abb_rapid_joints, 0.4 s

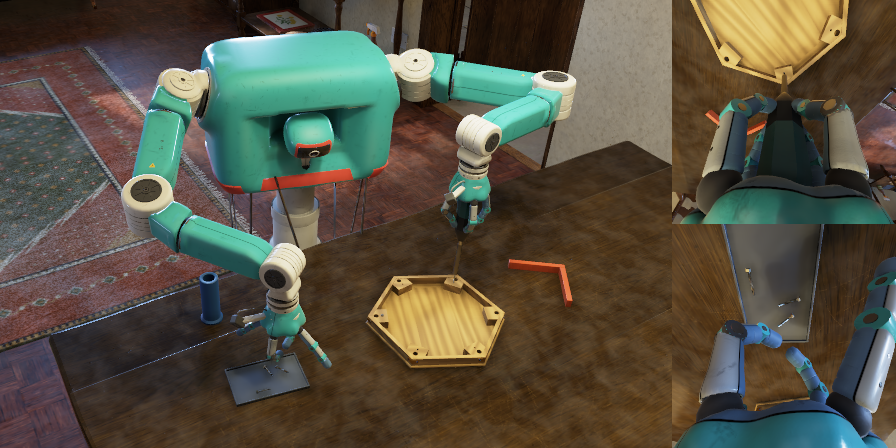R joints 70 34 -70 76 -104 83 95, 527 -156 57, 0 0 -100, -75 66 0, 11, tips 0 -13 111, 96 0 109, 0 12 111, -96 0 109. L joints 69 73 -59 124 -87 91 -33, 381 280 196, 0 1 -100, -15 -99 -1, 26, tips 0 20 121, 19 0 122, 0 -20 122, -20 0 122. Torso joints 422. Base. Camera 1527 -386 1104, -77 25 -58, 28 96 4
T_ROB_R: MoveAbsJ [70.0,34.4,-69.7,75.9,-103.6,83.3,95.4], vmax, fine, tool0;
T_ROB_R: g_MoveTo 11.4;
T_ROB_R: Set_thumb [0.0,-12.6,110.9];
T_ROB_R: Set_index [96.1,0.0,108.5];
T_ROB_R: Set_middle [0.0,12.2,110.7];
T_ROB_R: Set_ring [-96.0,0.0,108.5];
T_ROB_L: MoveAbsJ [68.6,73.0,-58.7,124.0,-87.4,91.5,-32.9], vmax, fine, tool0;
T_ROB_L: g_MoveTo 26.3;
T_ROB_L: Set_thumb [0.0,20.0,121.4];
T_ROB_L: Set_index [19.5,0.0,122.0];
T_ROB_L: Set_middle [0.0,-19.8,122.4];
T_ROB_L: Set_ring [-20.1,0.0,122.2];
Set_torso [422.1];
Set_base [0.0,0.0,0.0];

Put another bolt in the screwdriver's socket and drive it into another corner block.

T_ROB_R: g_MoveTo 11.9;
T_ROB_R: Set_thumb [0.0,-13.0,110.6];
T_ROB_R: Set_index [96.2,0.0,108.5];
T_ROB_R: Set_middle [0.0,12.5,110.8];
T_ROB_R: Set_ring [-96.3,0.0,108.3];
T_ROB_L: MoveAbsJ [68.9,72.8,-58.5,123.7,-87.1,91.8,-32.9], vmax, fine, tool0;
T_ROB_L: g_MoveTo 11.3;
T_ROB_L: Set_thumb [0.0,-8.0,102.5];
T_ROB_L: Set_index [-20.6,-3.0,88.9];
T_ROB_L: Set_middle [0.0,22.2,85.3];
T_ROB_L: Set_ring [20.9,-3.0,88.2];
